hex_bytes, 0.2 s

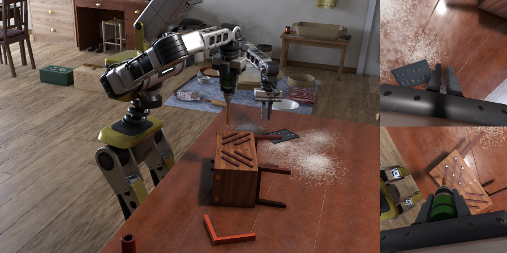R 152 539 1525, 5 100 9, 86 0 -51, 37. L 338 739 1744, -1 100 -7, -100 -1 2, 12. Base. Camera 885, 1 41 91, 100 -2 0

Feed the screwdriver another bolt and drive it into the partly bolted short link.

7767C281680471C800FFF6B06F893C81674F5EBE51800800800
